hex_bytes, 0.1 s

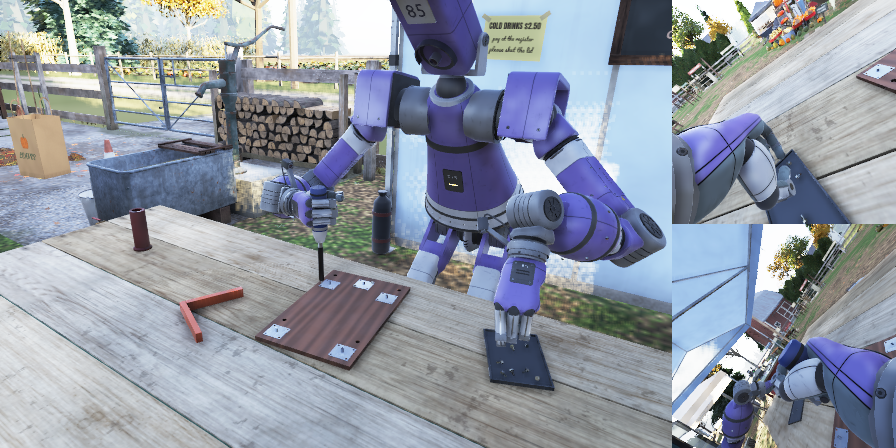R 27 296 904, 98 -5 -19, -19 -1 -98, 0, tips 34 65 102, 20 38 68, 6 37 67, -9 34 61. L 277 448 648, 0 100 0, 43 0 90, 4, tips 17 -33 106, 18 -61 108, 7 -43 74, -10 -40 66. Base. Camera 498, 0 35 94, 100 0 0

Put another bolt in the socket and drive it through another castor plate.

7F78027F6800800800FFF80680E7F2800800800800800800800800800800800800800800800F28800800800800800800800800800800800800800800800
